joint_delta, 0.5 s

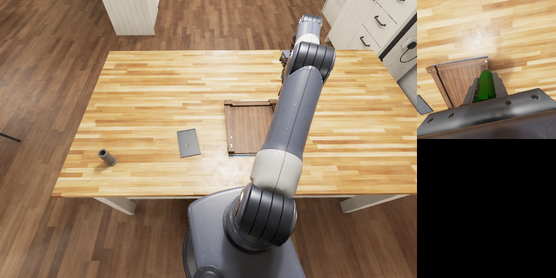R joints 33 72 25 -1 83 -29, 617 -368 968, -1 0 -100, -7 -100 0, 30. Torso joints 571. Base. Camera 8 137 1581, 50 -11 -86, -22 -98 0

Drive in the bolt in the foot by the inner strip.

R500504499499497501471 B500500500
